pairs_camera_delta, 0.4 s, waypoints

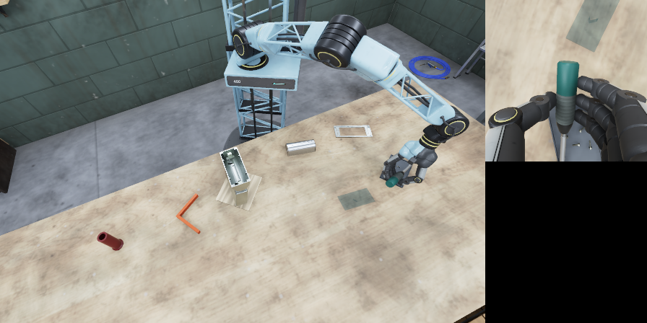R 639 64 978, -18 72 67, -62 -61 49, 25, tips 0 -25 176, 30 24 178, 0 23 178, -30 23 178. Base. Camera 970, -10 -56 -82

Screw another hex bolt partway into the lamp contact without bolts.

position x=+3 y=+0 z=+5 rotation rx=+0.1 ry=+0.1 rz=+0.2 grip=-14 thumb thumb_x=+0 thumb_y=+23 thumb_z=-9 index index_x=+0 index_y=-16 index_z=-6 middle middle_x=+0 middle_y=-15 middle_z=-5 ring ring_x=+0 ring_y=-13 ring_z=-4 | base forward=+0 left=+0 turn_left=+0.0
